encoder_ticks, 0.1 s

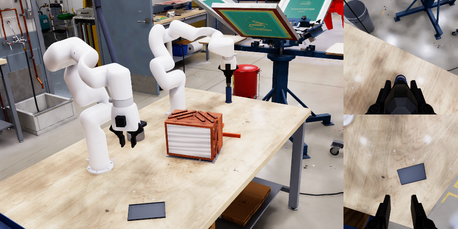R joints 0 -24 -17 129 -7 74 -127, 399 -450 290, 0 0 -100, 91 41 0, 34. L joints 6 -38 -58 142 -69 68 -79, 197 729 208, -22 45 -86, 90 44 0, 32. Camera 1299 -1315 907, -57 73 -39, 80 59 -7
2052,1774,1860,3516,1969,2893,604,34,2119,1613,1384,3665,1264,2816,1150,32

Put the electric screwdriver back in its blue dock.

2052,1775,1859,3516,1969,2894,604,34,2120,1616,1378,3669,1259,2809,1154,0
